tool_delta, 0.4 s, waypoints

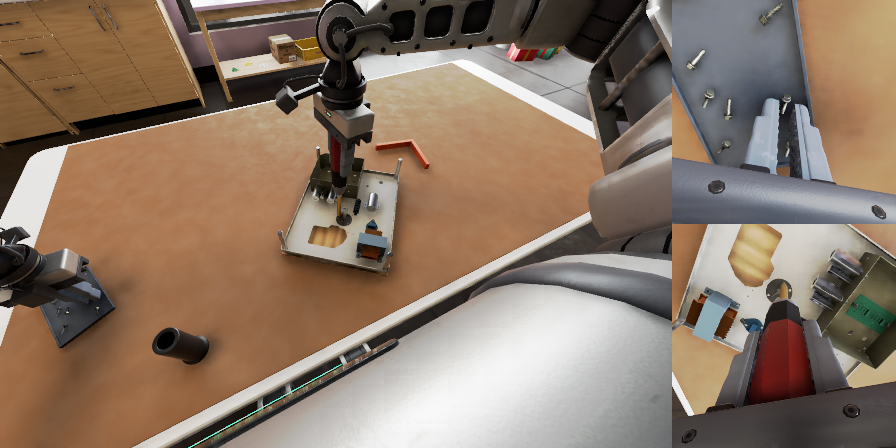R 8 298 360, -1 100 -1, -50 0 87, 31. L -509 473 160, 0 100 0, 89 0 45, 10. Base. Head -25 54. Camera 1251, 0 81 59, 100 0 0

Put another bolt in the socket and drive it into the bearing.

R501500505500500500469 L500500504500500500492 B500500500 E501500
